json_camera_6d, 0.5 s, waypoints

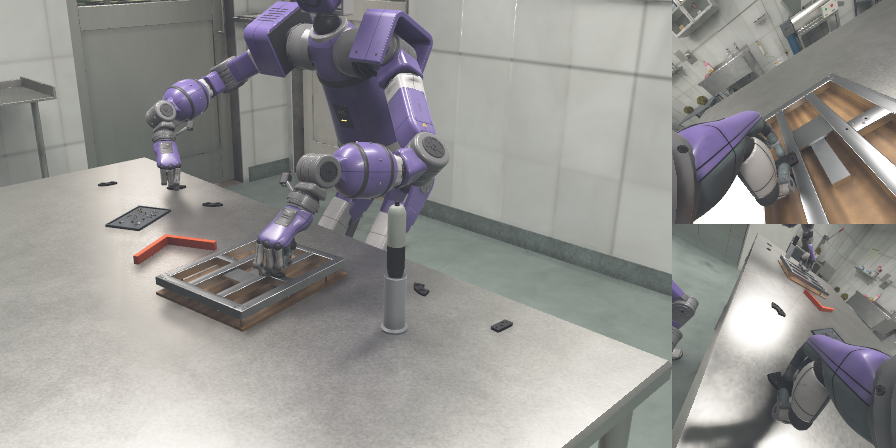R -455 -96 2069, 1 94 35, 29 34 -90, 6, tips 18 31 106, 18 60 107, 6 44 74, -10 40 65. L -121 100 1425, -6 93 35, 60 -25 76, 4, tips 17 -33 106, 18 -59 108, 7 -45 63, -10 -43 56. Base. Camera 636, -1 -94 -35
{"right": {"position": [-0.455, -0.096, 2.069], "rotation": [0.958, -0.110, 0.266, 0.287, 0.336, -0.897], "gripper": 0.006, "thumb": [0.018, 0.031, 0.106], "index": [0.018, 0.060, 0.107], "middle": [0.006, 0.044, 0.074], "ring": [-0.010, 0.040, 0.065]}, "left": {"position": [-0.121, 0.100, 1.425], "rotation": [-0.799, -0.257, 0.544, 0.599, -0.246, 0.762], "gripper": 0.004, "thumb": [0.017, -0.033, 0.106], "index": [0.018, -0.059, 0.108], "middle": [0.007, -0.045, 0.063], "ring": [-0.010, -0.043, 0.056]}, "base": [0.000, 0.000, 0.000]}

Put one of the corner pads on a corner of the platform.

{"right": {"position": [-0.456, -0.095, 2.069], "rotation": [0.958, -0.109, 0.266, 0.287, 0.336, -0.897], "gripper": 0.000, "thumb": [0.018, 0.037, 0.104], "index": [0.019, 0.054, 0.105], "middle": [0.006, 0.044, 0.068], "ring": [-0.010, 0.040, 0.060]}, "left": {"position": [-0.121, 0.101, 1.425], "rotation": [-0.797, -0.248, 0.551, 0.602, -0.249, 0.759], "gripper": 0.000, "thumb": [0.018, -0.039, 0.104], "index": [0.019, -0.052, 0.105], "middle": [0.007, -0.044, 0.064], "ring": [-0.010, -0.042, 0.056]}, "base": [0.000, 0.000, 0.000]}
